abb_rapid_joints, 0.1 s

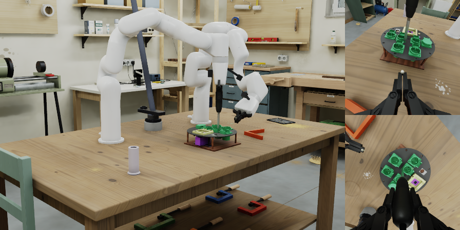R joints 66 11 -27 103 5 68 1, 452 15 239, 0 -1 -100, 60 -80 1, 31. L joints 3 10 -11 144 75 68 -143, 434 194 98, 8 -88 -47, -98 -16 14, 2. Camera 1681 -1496 498, -70 69 -18, 70 71 0
T_ROB_R: MoveAbsJ [66.4,10.9,-27.1,103.1,5.1,67.6,1.2], vmax, fine, tool0;
T_ROB_R: g_MoveTo 31.0;
T_ROB_L: MoveAbsJ [2.7,10.4,-11.0,143.7,75.3,67.8,-142.8], vmax, fine, tool0;
T_ROB_L: g_MoveTo 1.9;

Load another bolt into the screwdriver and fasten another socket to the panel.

T_ROB_R: MoveAbsJ [66.7,10.6,-27.1,104.4,4.7,66.1,1.5], vmax, fine, tool0;
T_ROB_R: g_MoveTo 0.0;
T_ROB_L: MoveAbsJ [4.2,12.3,-8.6,141.3,76.1,69.2,-148.8], vmax, fine, tool0;
T_ROB_L: g_MoveTo 0.0;
